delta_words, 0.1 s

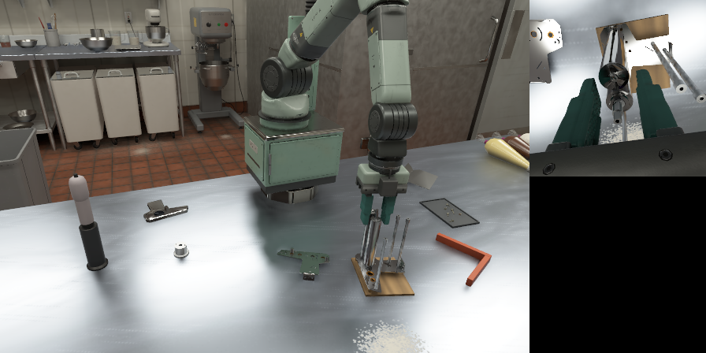R 254 433 678, 0 100 0, 100 0 4, 36. Camera 579, 1 44 90, 100 -1 0

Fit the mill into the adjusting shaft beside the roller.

R near 10 tipaway 0
